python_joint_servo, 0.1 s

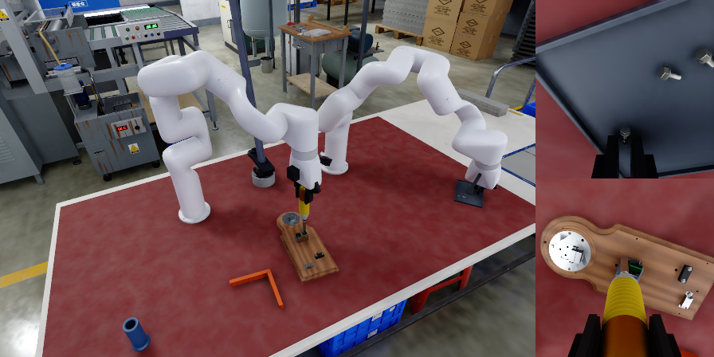R joints 16 -3 29 123 2 59 121, 378 -11 208, 0 1 -100, 97 22 0, 34. L joints -19 34 -20 110 -13 33 -98, 490 709 34, -9 30 -95, -96 -29 0, 8. Camera 1057 -404 858, -74 30 -60, 41 91 -6
right.servo_j([0.274, -0.052, 0.503, 2.154, 0.033, 1.028, 2.105])
right.gripper.move(0.034)
left.servo_j([-0.328, 0.587, -0.342, 1.923, -0.223, 0.568, -1.707])
left.gripper.move(0.008)

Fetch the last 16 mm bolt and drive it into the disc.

right.servo_j([0.274, -0.052, 0.503, 2.151, 0.035, 1.032, 2.104])
right.gripper.move(0.021)
left.servo_j([-0.330, 0.594, -0.341, 1.923, -0.223, 0.562, -1.705])
left.gripper.move(0.009)
